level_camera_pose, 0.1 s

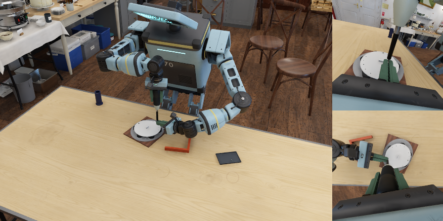R -52 853 1296, 0 100 0, -99 0 11, 38. L -42 1006 1291, -78 24 57, 59 1 81, 2. Base. Camera 1090, 0 58 81, 100 0 0
R487713574500600500401500511038 L489752573422524557559501581002 B500500500

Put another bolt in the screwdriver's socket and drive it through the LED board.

R487713574500600500401500511020 L489752573422524557559501581017
